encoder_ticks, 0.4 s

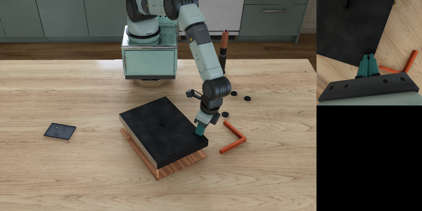R joints -27 61 -1 72 -6 58 -29, 514 203 116, -10 -17 -98, -87 50 0, 6. Camera 1460 63 1033, -77 -1 -64, -1 100 -1
1736,2740,2033,2863,1980,2702,1713,6

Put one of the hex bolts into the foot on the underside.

1736,2740,2033,2865,1980,2701,1712,21
